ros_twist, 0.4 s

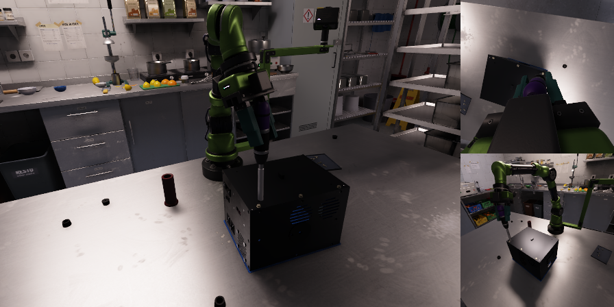R 484 -115 341, 37 15 -92, 34 -94 -2, 35. Camera 886 -369 524, -83 38 -42, 43 90 -3

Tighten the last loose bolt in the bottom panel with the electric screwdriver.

twist: {linear: {x: 0.008, y: -0.017, z: -0.021}, angular: {x: 0.00, y: 0.00, z: 0.00}}
gripper: {position: 0.025}
